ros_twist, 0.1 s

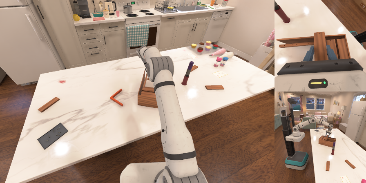R 706 -26 170, -28 -51 -81, -95 27 16, 42. Base. Head -2 45. Camera 6 148 729, 71 -2 -70, -3 -100 0

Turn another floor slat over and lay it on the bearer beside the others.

twist: {linear: {x: 0.005, y: 0.069, z: -0.046}, angular: {x: -0.39, y: 0.15, z: 0.16}}
gripper: {position: 0.033}
cmd_vel: {linear: {x: 0.000, y: 0.000}, angular: {z: 0.00}}
head: {pan: 0.00, tilt: 0.00}
